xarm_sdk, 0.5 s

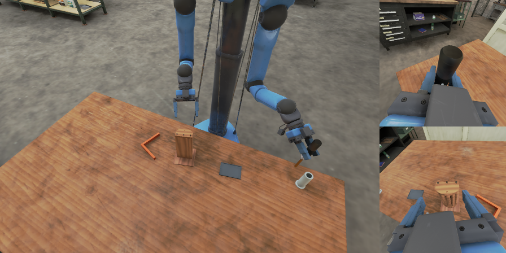R 468 -25 1023, 72 38 -58, 46 -89 -1, 94. L 460 548 1027, 58 68 -45, 75 -66 -2, 35. Base. Camera 1073 289 1724, -59 -29 -76, -43 90 -1
right.set_servo_cartesian([468.5, -25.1, 1022.9, -179.1, -54.9, 26.9])
right.set_gripper_position(850)
left.set_servo_cartesian([460.4, 548.2, 1027.3, -177.1, -63.5, 46.1])
left.set_gripper_position(315)
base.move(0.0, 0.0, 0.0)

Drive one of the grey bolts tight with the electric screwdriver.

right.set_servo_cartesian([489.0, -18.6, 998.7, -177.8, -71.5, 15.2])
left.set_servo_cartesian([483.5, 431.3, 1049.5, -177.4, -60.9, 24.2])
left.set_gripper_position(0)
